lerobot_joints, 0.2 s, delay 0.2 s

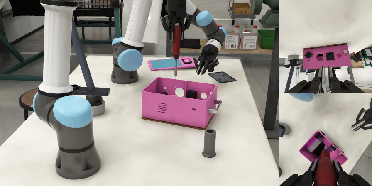R joints 46 9 83 92 90 108, 351 74 334, 0 1 -100, 88 47 0, 37. L joints -21 16 117 78 47 20, 463 258 122, -31 -85 -43, 92 -38 9, 13. Camera 427 -1422 690, -14 91 -38, 99 15 -2
{"right_j1.pos": 45.9, "right_j2.pos": 8.7, "right_j3.pos": 82.7, "right_j4.pos": 91.6, "right_j5.pos": 89.7, "right_j6.pos": 107.6, "right_grip.pos": 43, "left_j1.pos": -21.2, "left_j2.pos": 15.9, "left_j3.pos": 116.9, "left_j4.pos": 78.1, "left_j5.pos": 47.3, "left_j6.pos": 20.1, "left_grip.pos": 15}

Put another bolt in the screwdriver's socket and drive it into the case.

{"right_j1.pos": 45.7, "right_j2.pos": 7.0, "right_j3.pos": 92.5, "right_j4.pos": 99.1, "right_j5.pos": 89.9, "right_j6.pos": 106.1, "right_grip.pos": 32, "left_j1.pos": -20.7, "left_j2.pos": 15.6, "left_j3.pos": 112.6, "left_j4.pos": 88.7, "left_j5.pos": 58.1, "left_j6.pos": 22.8, "left_grip.pos": 11}
